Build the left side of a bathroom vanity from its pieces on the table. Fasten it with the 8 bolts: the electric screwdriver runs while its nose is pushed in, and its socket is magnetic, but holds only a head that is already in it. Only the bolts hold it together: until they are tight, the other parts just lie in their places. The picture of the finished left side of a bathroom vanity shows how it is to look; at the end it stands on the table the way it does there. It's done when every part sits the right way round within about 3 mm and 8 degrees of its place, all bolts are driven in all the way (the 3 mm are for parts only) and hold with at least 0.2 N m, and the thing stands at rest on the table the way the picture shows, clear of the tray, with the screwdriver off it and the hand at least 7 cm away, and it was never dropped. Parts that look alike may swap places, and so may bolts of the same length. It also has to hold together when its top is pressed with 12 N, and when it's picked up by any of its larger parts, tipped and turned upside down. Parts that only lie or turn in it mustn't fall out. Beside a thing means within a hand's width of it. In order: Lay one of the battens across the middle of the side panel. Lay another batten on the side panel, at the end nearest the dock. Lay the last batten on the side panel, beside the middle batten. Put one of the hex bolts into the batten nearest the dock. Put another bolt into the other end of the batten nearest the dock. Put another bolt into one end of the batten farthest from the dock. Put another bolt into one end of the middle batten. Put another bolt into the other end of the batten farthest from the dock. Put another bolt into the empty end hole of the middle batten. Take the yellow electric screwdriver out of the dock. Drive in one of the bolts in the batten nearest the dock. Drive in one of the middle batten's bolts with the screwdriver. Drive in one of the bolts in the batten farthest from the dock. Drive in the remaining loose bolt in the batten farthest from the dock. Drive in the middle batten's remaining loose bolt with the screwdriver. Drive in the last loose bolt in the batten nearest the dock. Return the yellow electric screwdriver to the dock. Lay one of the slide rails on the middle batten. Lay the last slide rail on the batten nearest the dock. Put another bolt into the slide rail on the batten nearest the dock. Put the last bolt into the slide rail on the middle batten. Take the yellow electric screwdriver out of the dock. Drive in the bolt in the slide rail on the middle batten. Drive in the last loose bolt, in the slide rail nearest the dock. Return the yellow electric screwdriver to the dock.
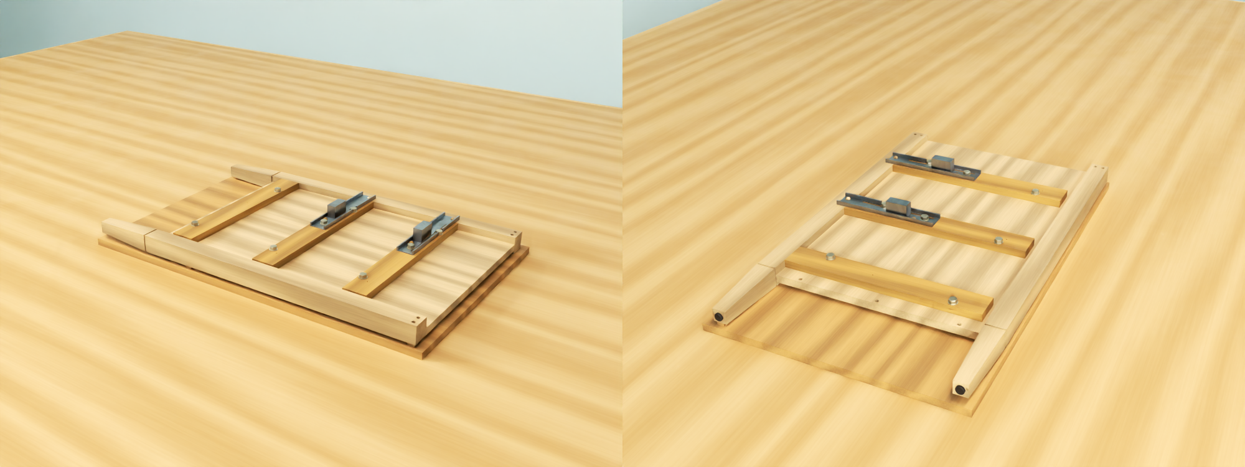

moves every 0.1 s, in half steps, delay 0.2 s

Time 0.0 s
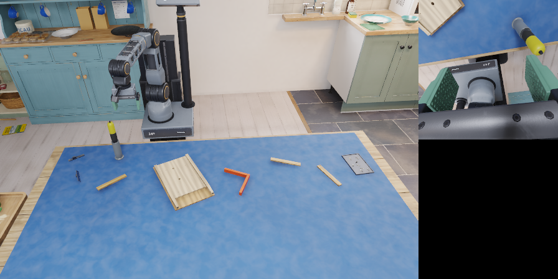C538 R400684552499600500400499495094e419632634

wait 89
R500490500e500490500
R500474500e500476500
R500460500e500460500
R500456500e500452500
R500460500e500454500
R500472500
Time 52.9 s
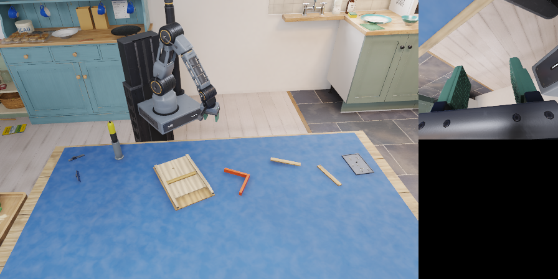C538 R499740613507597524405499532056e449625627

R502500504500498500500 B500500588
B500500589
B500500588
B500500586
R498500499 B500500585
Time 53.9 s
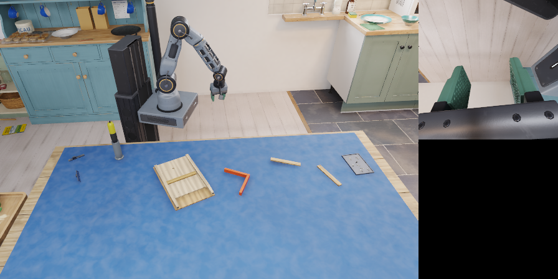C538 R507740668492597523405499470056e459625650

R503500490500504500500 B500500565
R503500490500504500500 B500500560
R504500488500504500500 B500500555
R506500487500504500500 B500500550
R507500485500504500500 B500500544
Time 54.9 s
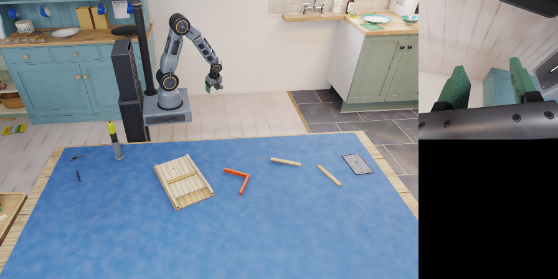C538 R498740693485597520418499443056e457625664

R508500483500506500500 B500500505
R509500482500506500500 B503500497
R511500480500506500500 B510500489
R513500480500508500500 B520500478
R513500477500510500500 B529499468
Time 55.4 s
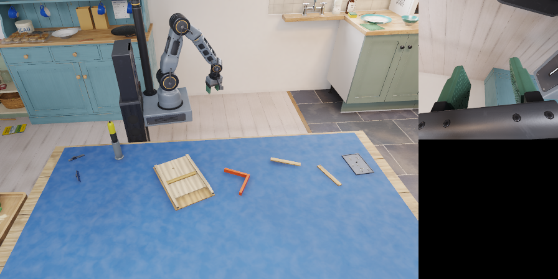C538 R499740692486597521417500444056e458625664

R513500474500510500500 B537499458
R510502475500508500500 B544498451
R509502479500508500500 B551497444
R508500481500508500500 B557497437
R505500481500506500500 B562496433
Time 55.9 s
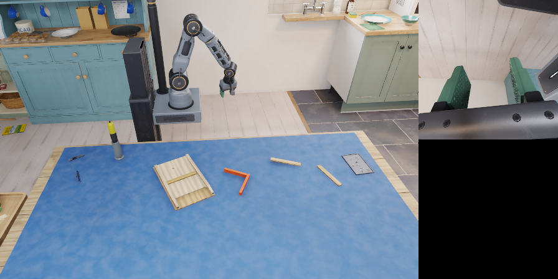C538 R524740675491597524407500464056e475625658

R502500484500504500500 B566495428
R503500487499504502500 B569495425
R502500491500504500500 B571495425
R501500496 B572495424
R498500496500502500500 B572495423
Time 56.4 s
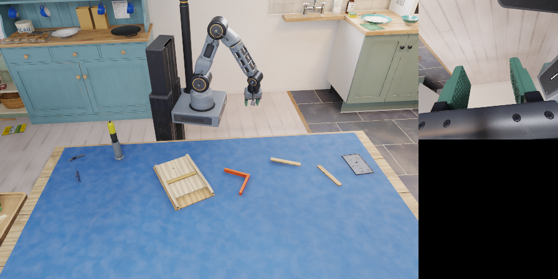C538 R561740644498597525400499495056e508625644

B570495425
B567495428
R500500503500498500500 B563496432
R502500507500496500500 B558496439
R503500512498494499500 B552497444
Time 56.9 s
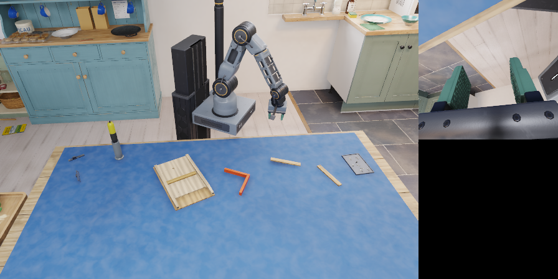C538 R587740609505597525402500522056e539625621

R503500512498494499500 B545497452
R505498517500494500500 B538498460
R506498518500494500500 B530498469
R509500520500492500500 B521499479
R510500523500492500500 B512499489
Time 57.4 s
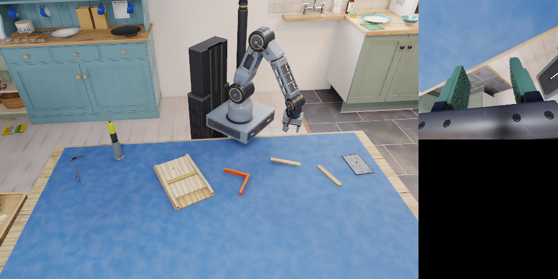C538 R603740581509597523407500536056e557625600

R510498523500492500500
R508498519500492500500
R504500514
R503500505
R502500501
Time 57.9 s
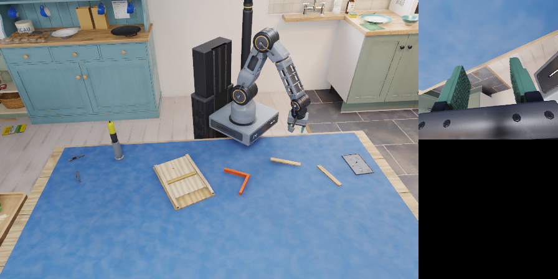C538 R609740580507597523405499532056e562625597

hold
R502500501
R502500501500498500500
hold
R499500502
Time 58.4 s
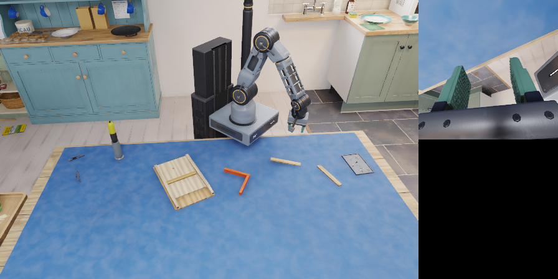C538 R609740580508597523406499533056e562625597

R500500500
hold
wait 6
R497500495502494501520
R491500488503486502500
R488502480506474502500
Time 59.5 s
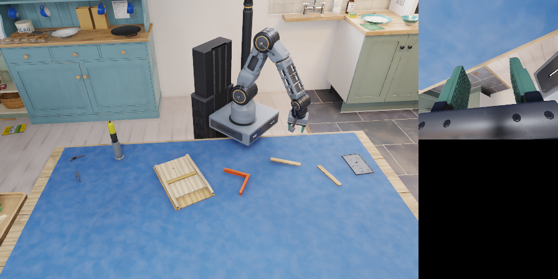C538 R609740580507597524405499532056e562625597

R484506475508462503500
R480508467509452505500
R478508460511442506500
R475508455511436506500
R470512454512432507500
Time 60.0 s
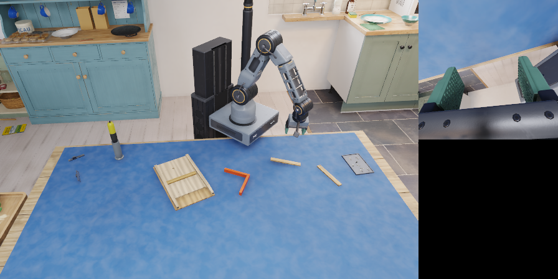C538 R606741576499596529401496510076e565627592

R467512451512432507500
R468510450512432507500
R470508451512432507500
R475508455512436507500
R478508460511444506500
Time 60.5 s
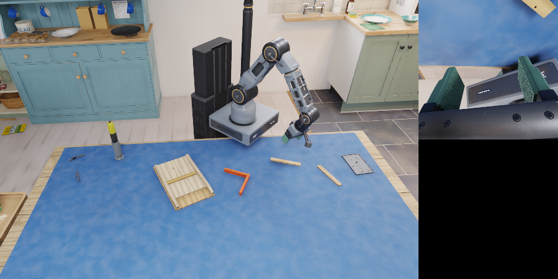C538 R598744562472591532416493446076e572633582

R480508464509450505500
R481506470508458503500
R481506475505464504500
R485504480503472502500
R490504487503480502500
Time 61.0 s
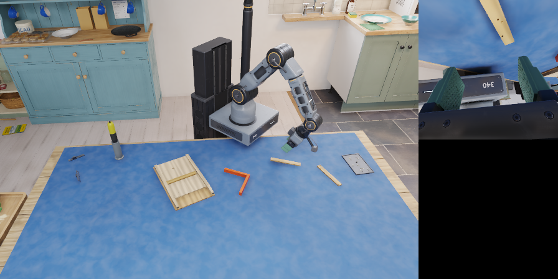C538 R592746551454586522453498412076e576637577

R496502492503488502500
R498502496502494501500
hold
hold
hold
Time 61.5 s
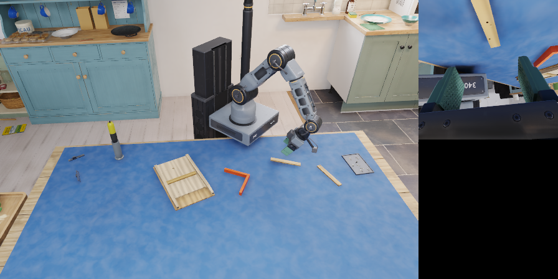C538 R589746548449585516469500405076e577638576

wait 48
R500500500498502499462
R501502498493510499500
R501504498487518500500
R504508498483528499500
R504508498477538500500
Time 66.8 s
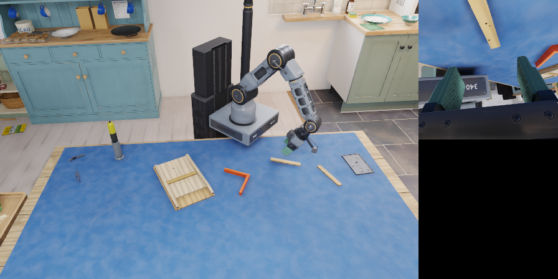C538 R589747548450585516464496407069e576638576

R504508498473548499500
R507510498468556498500
R508512496467560497500
R507512495467562497500
R507512495468564498500
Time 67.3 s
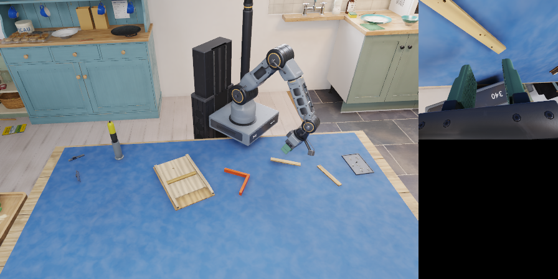C538 R591749548457589514430477432038e575637576

R508512496471566498500
R507512498471566498500
R507512498472566496500
R507512498472566496500
R507512498475568496500
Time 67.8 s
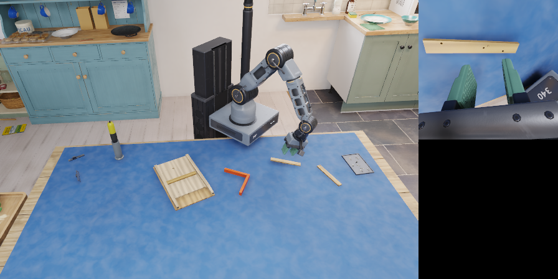C538 R592752547466593511407468485038e575637576

R505512497478568495500
R505512497478568495500
R507512498478568495500
R507512498479568494500
R505512497482568494500
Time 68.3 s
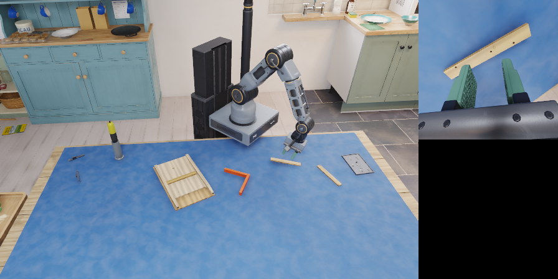C538 R594756546476597507420476554038e574637576

R505512497484568495500
R507514498484570495500
R507516498485568493500
R505514497488564493500
R504514498489560494500
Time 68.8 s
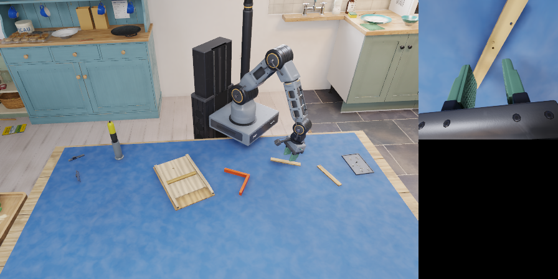C538 R596760545485599503468492594038e574637575

R503514500491552495500
R504514501492544497500
R503518500495532496500
R501522498498522499500
R500522497
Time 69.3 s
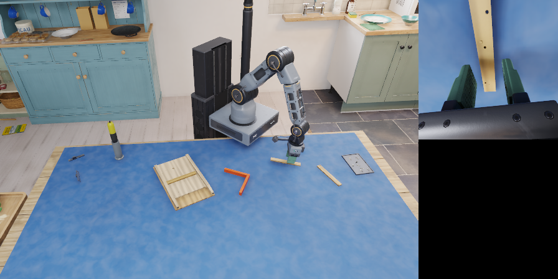C538 R597763545490600500515501599038e575639574

R501518496500502500462
hold
R500502500
hold
hold
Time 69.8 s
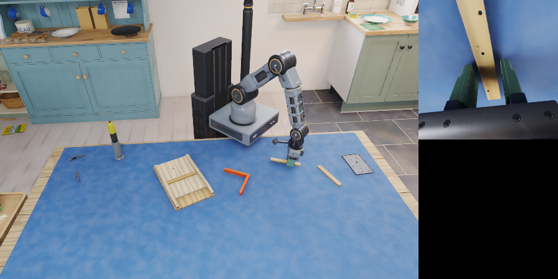C538 R597768544491600501522501598029e577642571

hold
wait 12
R500496500
R500482500498500499500
R494466501
R481452498497496498500
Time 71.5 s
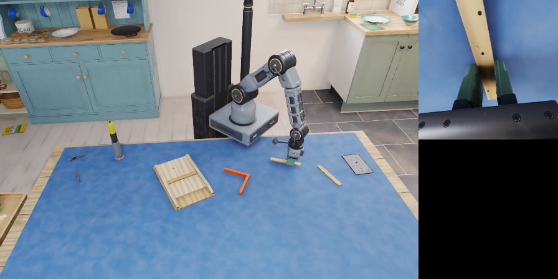C538 R597768545491600501522501598020e577642571

R461448495498492496500
R435452495500488497500
R417458495503488500500
R407466498504486501500
R403472497504486501500
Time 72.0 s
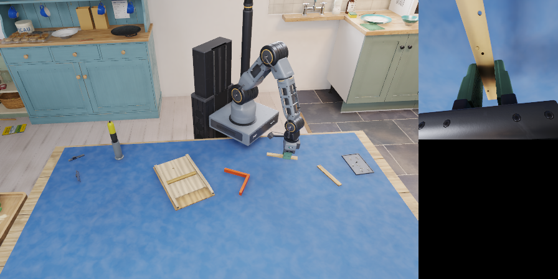C538 R589756544494600499517502599020e567633577

R397478495504488501500
R394482495504492501500
R394488498504494501500
R396490499503494500500
R396492497504494498500
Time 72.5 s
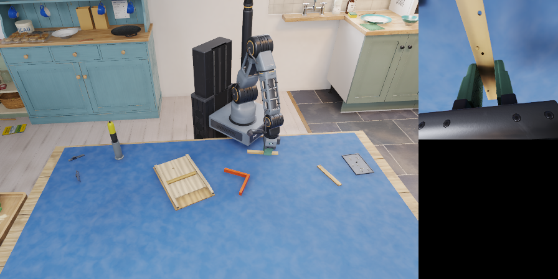C538 R563749543494600502506498600020e551626583

R395492494
R395494494503496500500
R396496497501496498500
R393496497501496498500
R393496494501494498500
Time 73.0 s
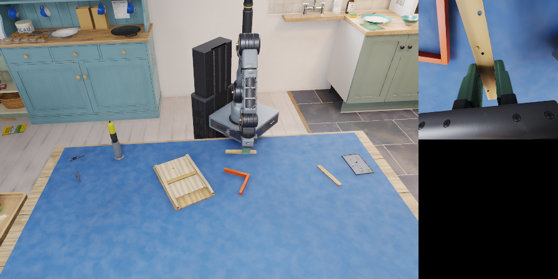C538 R536746543496600505501495600020e540625585

R394500495500490497500
R396504497498488499500
R394504495497488500500
R394504495497486500500
R391506496497482500500
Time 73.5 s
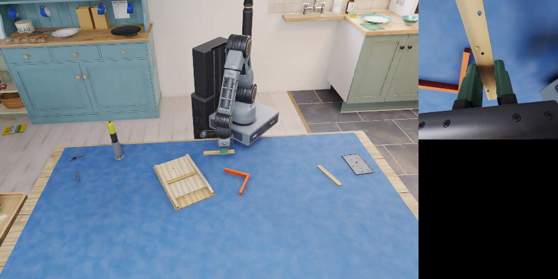C538 R508746543499600505494495600020e529627584

R393510497497480500500
R394512498497478500500
R398512496496476502500
R405516494498476503500
R414524493499478502500
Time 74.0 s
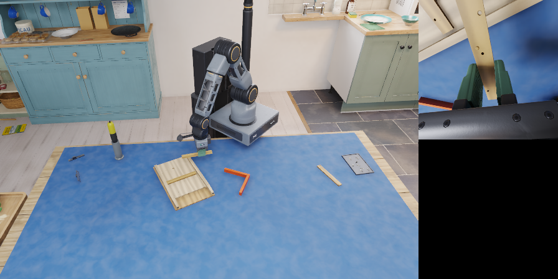C538 R481748543500600502478498597020e515632581

R427530496499480502500
R441534497499482502500
R460536496500488500500
R475534496501492498500
R490530497
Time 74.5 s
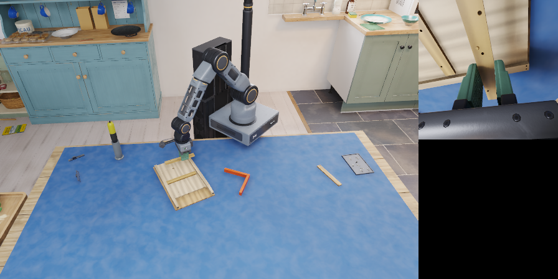C538 R460754542499600500459499591020e502640577

R498522499
R500510500500500500500
R500502500
hold
hold
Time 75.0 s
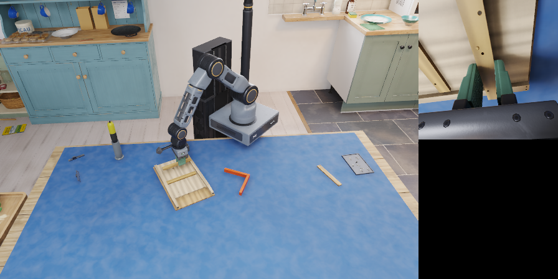C538 R457761541500600501456499590020e497645574

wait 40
R495504496
R492510491497500500500
R491512493
R494508495
R495506496499500502500
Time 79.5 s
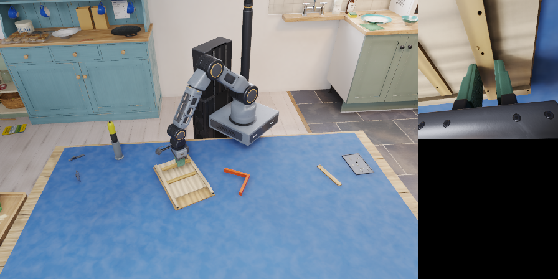C538 R455762540500600500456500590020e497646574

R497508498
R497508498
R497504498
R497504498
R497502500
